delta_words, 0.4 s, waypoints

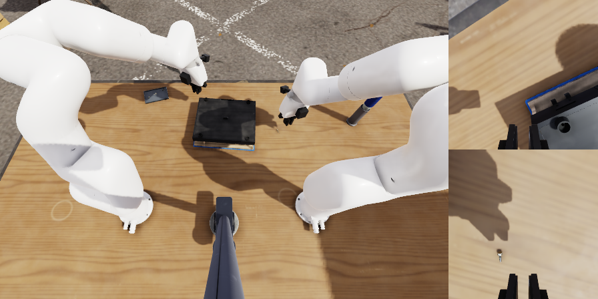R 270 708 501, 0 100 0, 95 0 30, 10. L -119 667 638, 5 100 8, 86 0 -51, 10. Head 0 63. Camera 788, 0 89 45, 100 0 0

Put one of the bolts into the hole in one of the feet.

R left 33 down 31 away 10 tipaway 0 open 1 L left 91 down 16 away 34 tipnear 2 cw 12 tipleft 1 E499500
